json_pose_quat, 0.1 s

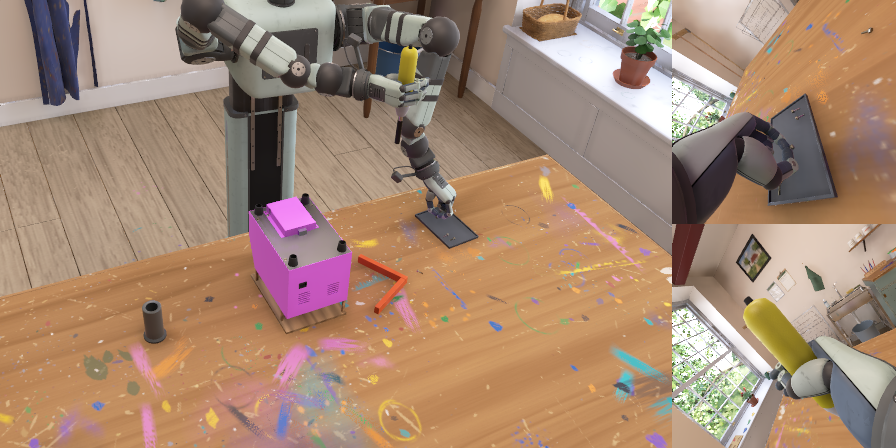R 553 147 483, 1 100 5, 100 -2 1, 0, tips 12 46 97, 18 39 104, 4 34 101, -10 35 100. L 460 306 20, 5 2 -100, -84 -55 -6, 0, tips 15 -34 90, 16 -45 91, 6 -38 52, -8 -36 47. Base. Camera 1753 -579 1218, -71 32 -63, 37 93 7
{"right": {"position": [0.553, 0.147, 0.483], "rotation": [0.505, -0.488, -0.487, -0.519], "gripper": 0.000, "thumb": [0.012, 0.046, 0.097], "index": [0.018, 0.039, 0.104], "middle": [0.004, 0.034, 0.101], "ring": [-0.010, 0.035, 0.100]}, "left": {"position": [0.460, 0.306, 0.020], "rotation": [0.023, -0.879, 0.475, -0.016], "gripper": 0.000, "thumb": [0.015, -0.034, 0.090], "index": [0.016, -0.045, 0.091], "middle": [0.006, -0.038, 0.052], "ring": [-0.008, -0.036, 0.047]}, "base": [0.000, 0.000, 0.000]}

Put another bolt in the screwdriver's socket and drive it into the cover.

{"right": {"position": [0.552, 0.147, 0.483], "rotation": [0.503, -0.489, -0.489, -0.518], "thumb": [0.017, 0.064, 0.086], "index": [0.016, 0.022, 0.094], "middle": [0.005, 0.032, 0.100], "ring": [-0.009, 0.033, 0.099]}, "left": {"position": [0.459, 0.307, 0.028], "rotation": [0.023, -0.880, 0.475, -0.016], "thumb": [0.015, -0.039, 0.087], "index": [0.017, -0.040, 0.089], "ring": [-0.008, -0.035, 0.048]}}
